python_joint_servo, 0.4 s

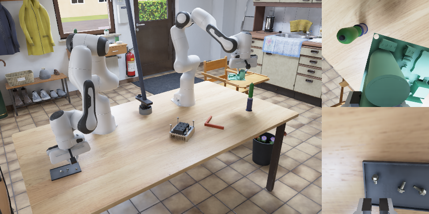R joints -16 20 -24 145 35 24 115, 369 -657 50, 2 11 -99, -11 -99 -11, 10. L joints -13 -23 -27 147 -13 54 -60, 369 628 287, 0 0 -100, -49 -87 0, 34. Camera 1549 -870 845, -76 50 -41, 56 83 -3
right.servo_j([-0.283, 0.342, -0.415, 2.535, 0.604, 0.422, 2.008])
right.gripper.move(0.010)
left.servo_j([-0.225, -0.408, -0.476, 2.573, -0.232, 0.949, -1.044])
left.gripper.move(0.034)

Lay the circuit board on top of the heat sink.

right.servo_j([-0.285, 0.342, -0.413, 2.535, 0.606, 0.422, 2.006])
left.servo_j([-0.038, -0.380, -0.417, 2.489, -0.178, 1.012, -1.316])
left.gripper.move(0.000)
